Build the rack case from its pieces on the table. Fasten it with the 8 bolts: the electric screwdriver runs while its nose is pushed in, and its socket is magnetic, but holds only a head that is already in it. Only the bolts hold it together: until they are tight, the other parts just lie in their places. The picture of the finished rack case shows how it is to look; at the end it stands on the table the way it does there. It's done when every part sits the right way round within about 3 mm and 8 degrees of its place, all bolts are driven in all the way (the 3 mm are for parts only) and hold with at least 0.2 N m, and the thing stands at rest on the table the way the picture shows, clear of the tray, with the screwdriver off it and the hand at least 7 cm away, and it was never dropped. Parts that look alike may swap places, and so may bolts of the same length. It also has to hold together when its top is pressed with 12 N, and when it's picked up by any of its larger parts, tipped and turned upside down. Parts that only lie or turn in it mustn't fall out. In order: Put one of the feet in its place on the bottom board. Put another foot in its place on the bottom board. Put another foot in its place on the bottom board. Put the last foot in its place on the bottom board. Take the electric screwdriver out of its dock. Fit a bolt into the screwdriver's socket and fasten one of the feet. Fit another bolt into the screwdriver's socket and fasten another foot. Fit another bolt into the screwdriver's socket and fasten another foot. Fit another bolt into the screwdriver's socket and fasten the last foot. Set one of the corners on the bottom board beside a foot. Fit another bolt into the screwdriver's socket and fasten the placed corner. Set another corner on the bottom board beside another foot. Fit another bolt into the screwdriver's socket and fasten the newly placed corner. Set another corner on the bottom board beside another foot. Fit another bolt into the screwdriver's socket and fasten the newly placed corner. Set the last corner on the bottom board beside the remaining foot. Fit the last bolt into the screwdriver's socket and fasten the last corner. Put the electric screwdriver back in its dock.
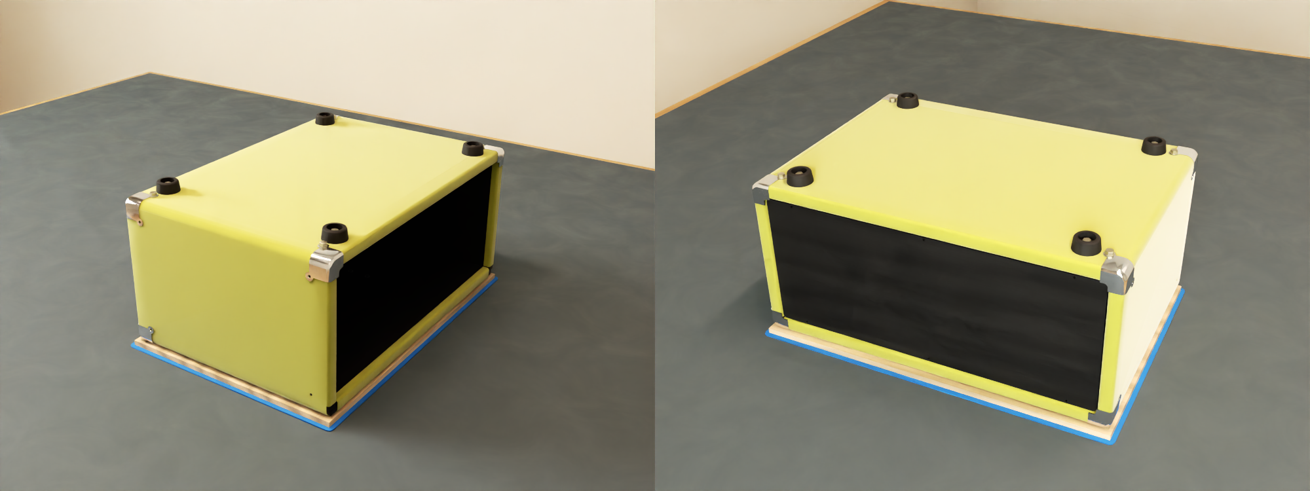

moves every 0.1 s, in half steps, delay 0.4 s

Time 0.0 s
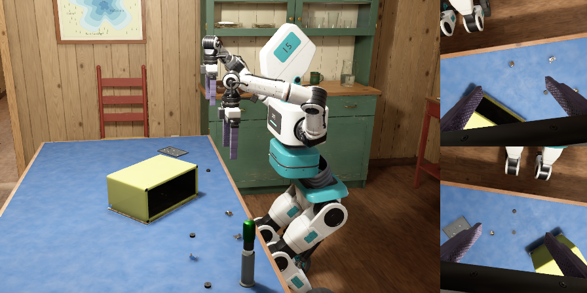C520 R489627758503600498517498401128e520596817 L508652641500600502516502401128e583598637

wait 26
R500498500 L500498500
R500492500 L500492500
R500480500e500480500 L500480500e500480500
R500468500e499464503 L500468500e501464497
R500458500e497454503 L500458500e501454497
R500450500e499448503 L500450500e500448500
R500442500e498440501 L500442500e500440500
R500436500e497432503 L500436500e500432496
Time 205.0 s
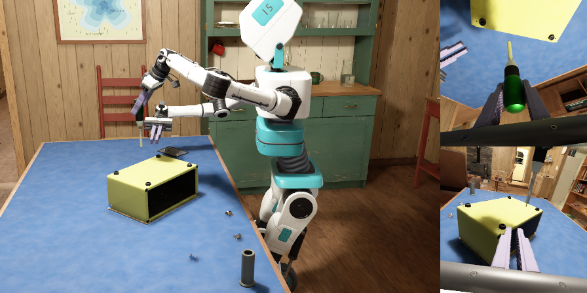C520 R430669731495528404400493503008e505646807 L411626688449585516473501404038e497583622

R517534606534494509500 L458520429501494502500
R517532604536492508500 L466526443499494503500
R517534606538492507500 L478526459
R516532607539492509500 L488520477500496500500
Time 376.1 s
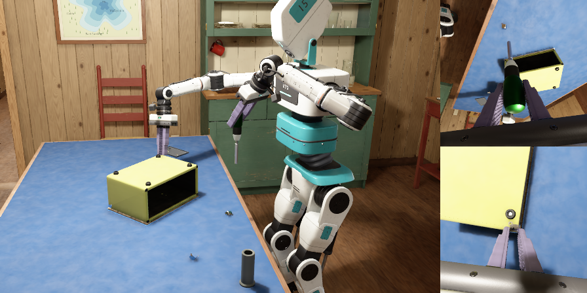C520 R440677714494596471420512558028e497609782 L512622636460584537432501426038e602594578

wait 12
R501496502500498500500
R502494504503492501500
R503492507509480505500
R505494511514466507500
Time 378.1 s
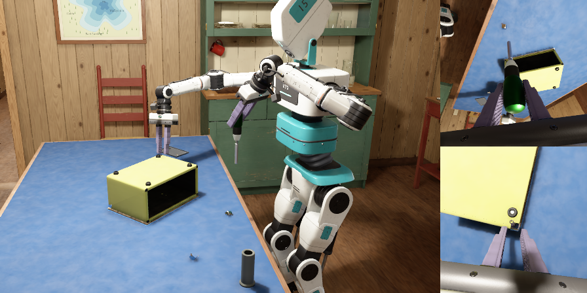C520 R440676716495597476412507546028e496608780 L512622636460584537432501426038e602594578

R503500512519450503500
R503504507513462501500
R504514505509476500500
R503518503504488500500
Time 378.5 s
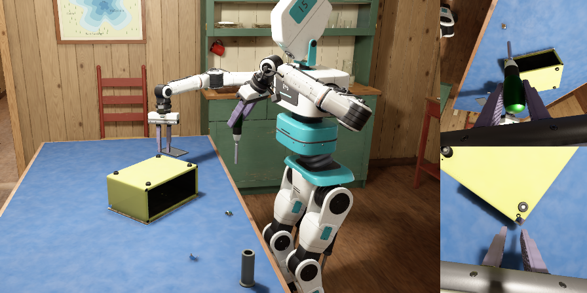C520 R441676719497599490400498505028e495605774 L512622636460584537432501426038e601596578

R500514500
R500508500
R500504500
hold
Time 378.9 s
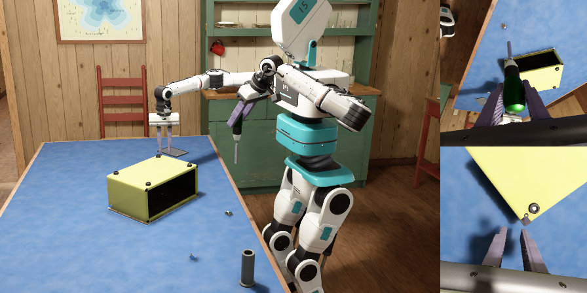C520 R442678720498600497401498484028e495605771 L512622636460584537432501426038e601595578

hold
hold
hold
hold
hold
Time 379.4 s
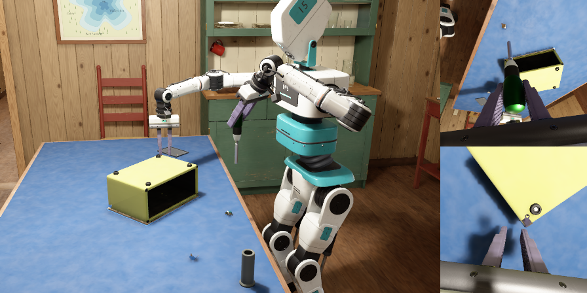C520 R441679720498600497401498484028e495606771 L512622636460584537432501426038e601595578

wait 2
R501500497
R500500496
R502500495
R502500495
R502500495
R502500495
R505500496
R504500494
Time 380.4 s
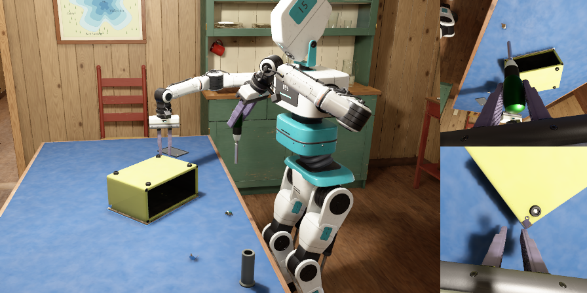C520 R442679719498600497401498484028e495606770 L512622636460584537432501426038e601595578

R503500497
R504502494
hold
hold
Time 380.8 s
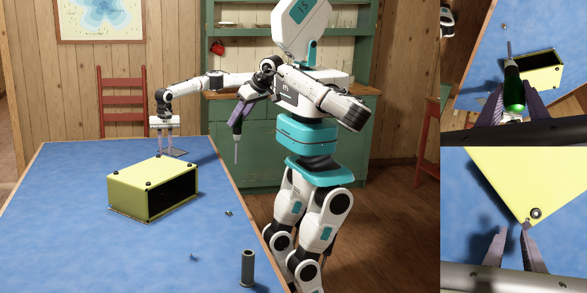C520 R442679719498600497401498485028e495606770 L512622636460584537432501426038e601595578

hold
hold
hold
hold
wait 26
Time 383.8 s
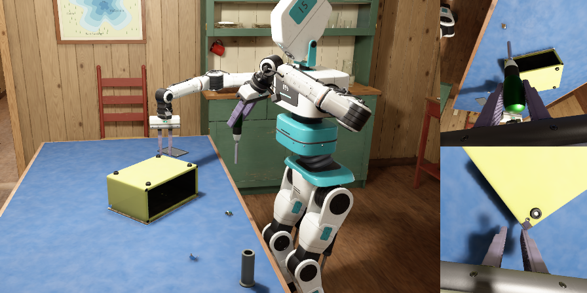C520 R442679719498600498401497485028e495606770 L512622636460584537432501426038e601595578

hold
R502500495
R503500497
R502500499
R501498502
R501490506
R500478511
R498462512
R500448509
R500442504
R499446503e500468496
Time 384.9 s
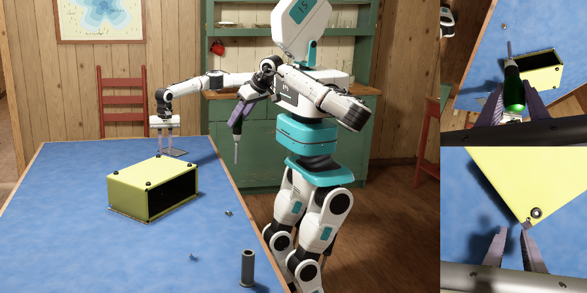C520 R442678719498600497401498484028e495605771 L512622636460584537432501426038e601595578

R500458500 Le502496499
R500472500
hold
R500500500
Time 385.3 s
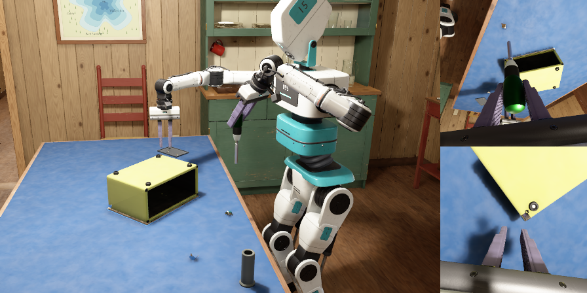C520 R442666721498600497401497484028e495599772 L512622636460584537432501426038e601596578

hold
hold
hold
B503500500
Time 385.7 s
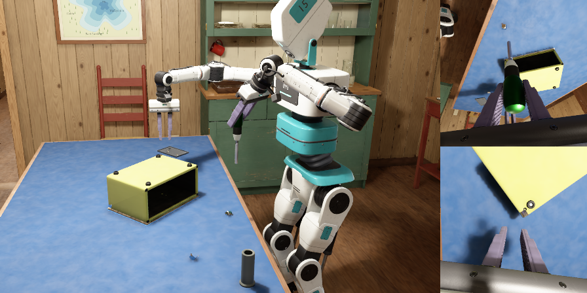C520 R442661721498600497401498484028e495597772 L512622636460584537432501426038e602595578

B515500500
B530500500
B543500500
B549500500
B547500500
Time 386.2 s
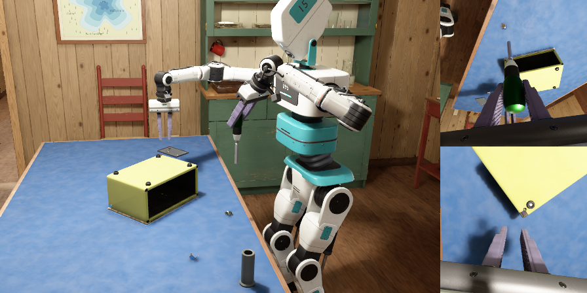C520 R441661721498600497401497484028e493596771 L511621636460584537432501426038e599595577

B537500500
B521500501
B506500496
R507494517500504500500 L500494511501502502500 B498500482
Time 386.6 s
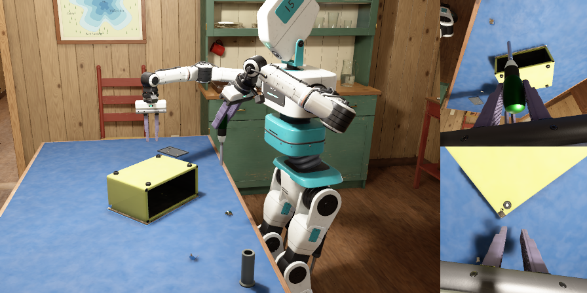C520 R423662715498600497401498484028e474596765 L493622630461584537432501426038e580595571

R505496546500508500500 L483496527500508500500 B497500465
R502502569498512501500 L465500541497512499500 B499500452
R504504564498510501500 L467500540498510501500 B501500450
R508500534500506500500 L488498523 B501500459
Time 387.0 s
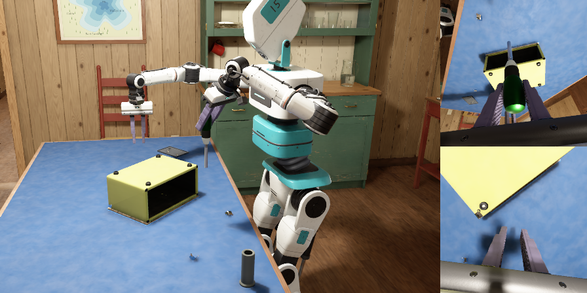C520 R416661713498600497401498485028e470597766 L484622628461584538431501427038e572595569

R502496488502498499500 L507496491501498502500 B500500476
R490498448502492499500 L521496463501492502500
R484500433502488499500 L525498452502488499500
R488500446500490500500 L521500463502490499500
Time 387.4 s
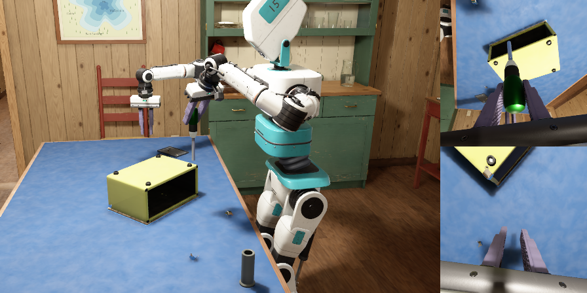C520 R421662749497600497400497507028e483597792 L470622651470584545418501443038e544594575

R494500472500496500500 L512498482
R497500493500498500500 L505498496
hold
hold
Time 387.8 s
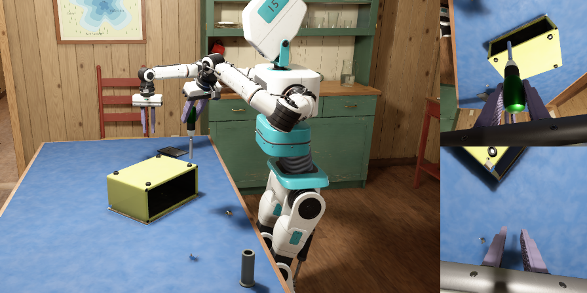C520 R420661742498600497400498503028e481597782 L473622646468584544420501440038e551595572

hold
hold
R500500500
hold
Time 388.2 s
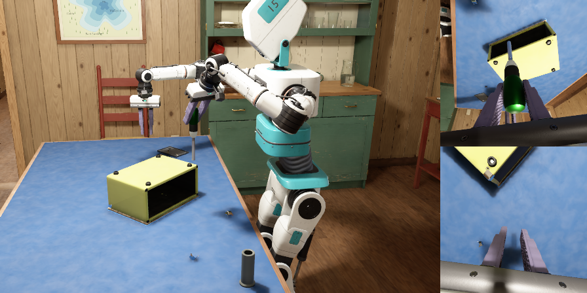C520 R419661740498600497400498502028e481597781 L473622645468584544420501439038e551596572

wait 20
R502502504500500500493
R505506515500502500500
R506510530500506500500
R510518548500510500504
R515526565499512498493
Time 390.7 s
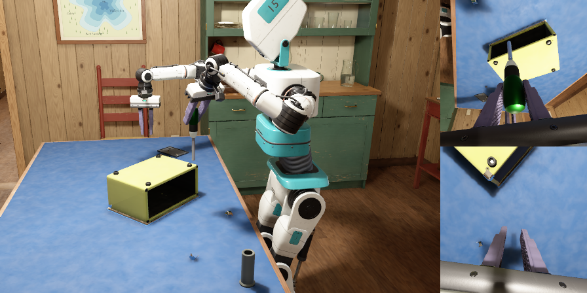C520 R419662740498600497400498502028e481597781 L473622645468584544420501439038e551596572

R517532580499514498500
R518534588502516499500
R521534593502518499504e531508563
R521534593501520497495 Le500500500
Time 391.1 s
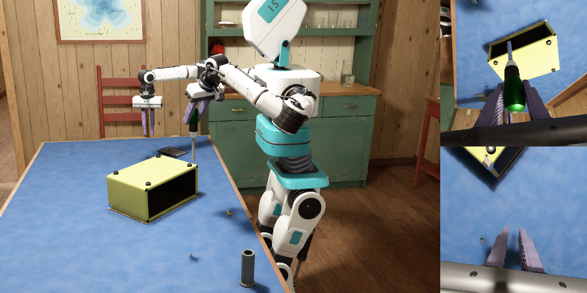C520 R422665750498600498400498509021e483600791 L473622645468584544420501439038e551596572

R519530594501520497500e533512556
R519530594500520500500
R522536595502520499500
R518530592502520499500
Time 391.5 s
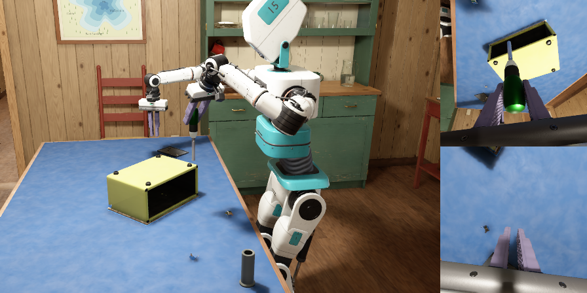C520 R426673770499600499402499522014e490601805 L473622645468584544420501439038e551596572

R519530590502522499500
R520532592502522499500
R518534592502522499500e527504527
R518536592502522499500
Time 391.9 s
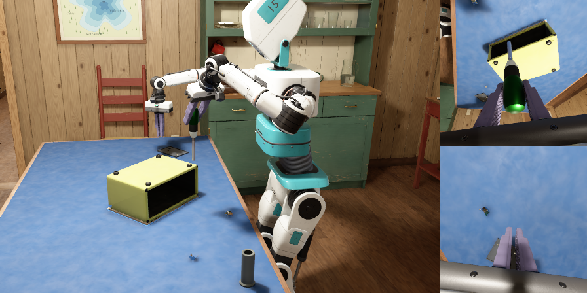C520 R430680791499600499407499537008e498605815 L473622645468584544420501439038e551596572

R519536590502524499500
R519542590502526499500
R518548586503526501500
R514550577503526501500
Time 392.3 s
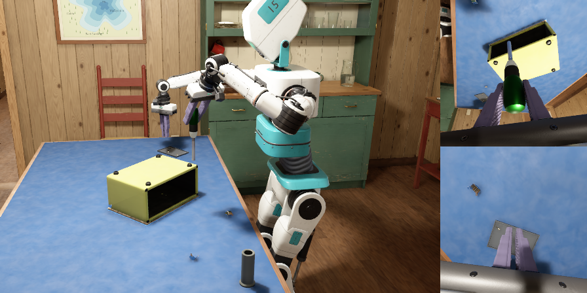C520 R434688811499600500415499552008e504607822 L473622645468584544420501439038e551596572

R513550564502524499500
R510546548502520499500
R506534528503516501500
R502520514503510501500
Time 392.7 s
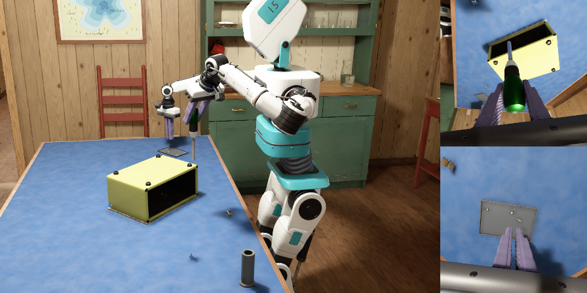C520 R438698829500600502427499568008e507612824 L473622645468584544420501439038e551596572

R502508506
R501502502
hold
hold
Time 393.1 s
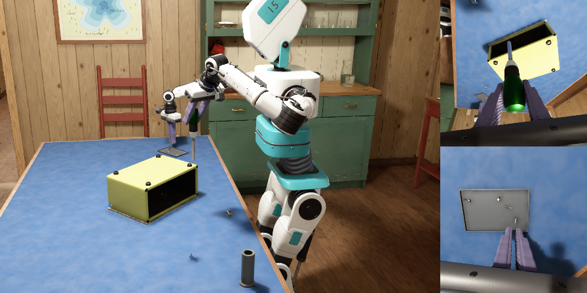C520 R440705836501600503436498577008e506616822 L474622645468584544420501439038e551596572

hold
R500500500
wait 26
R497504499500494500500
R497508497500488500500
R493514494500482500500
R491518493500478500500e487504484
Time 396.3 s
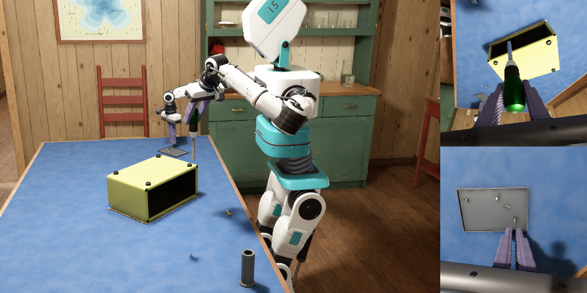C520 R440706837501600503436498577008e506616822 L473622645468584544420501439038e551596572

R491520495500480500500
R494520496500484500500
R497518497500490500500
R497510499
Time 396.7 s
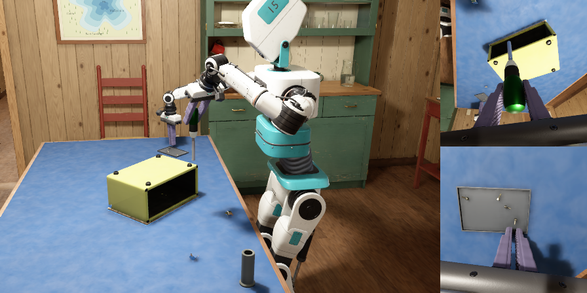C520 R439708836500600503428498570008e504617820 L474622645468584544420501439038e551596572

R500506500
hold
hold
R503502501500500500497
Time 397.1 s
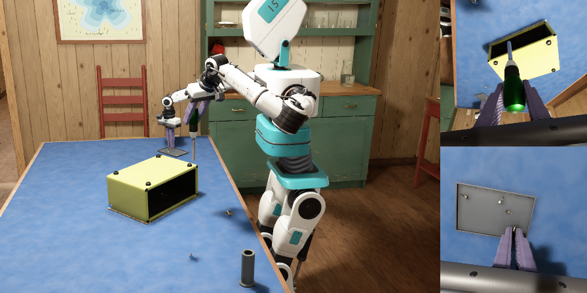C520 R437712835500600503421499562008e502619817 L473622645468584544420501439038e551596572

hold
hold
R502502499500500500497
hold
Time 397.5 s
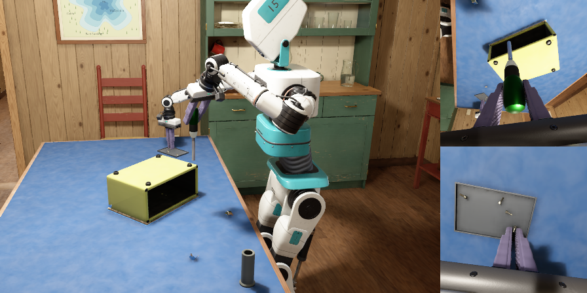C520 R437712835500600503421498562008e502619818 L474622645468584544420501439038e551596572

hold
R501502502502500499505
hold
hold
